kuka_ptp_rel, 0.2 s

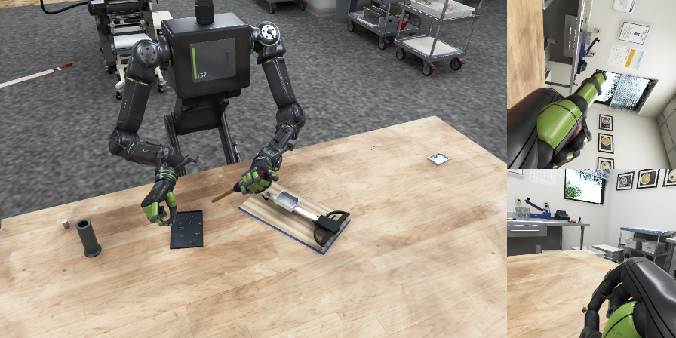R joints 20 27 -22 102 -26 -61 94, 614 -303 102, 73 4 -68, 48 -74 48, 0, tips 18 41 105, 19 54 107, 7 45 63, -10 43 56, -22 42 51. L joints 43 6 -49 70 56 13 115, 637 -87 256, 23 -70 67, -93 4 36, 0, tips 68 -94 80, 22 -39 75, 5 -34 70, -11 -31 67, -29 -45 75. Torso joints 363. Base. Camera 1404 -378 907, -73 30 -62, 37 93 1

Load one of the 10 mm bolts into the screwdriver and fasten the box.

R: PTP_REL {A1 -7.51, A2 6.43, A3 -0.68, A4 8.98, A5 2.00, A6 6.08, A7 0.29}
L: PTP_REL {A1 1.32, A2 -4.94, A3 -1.17, A4 -6.30, A5 1.73, A6 4.54, A7 4.23}
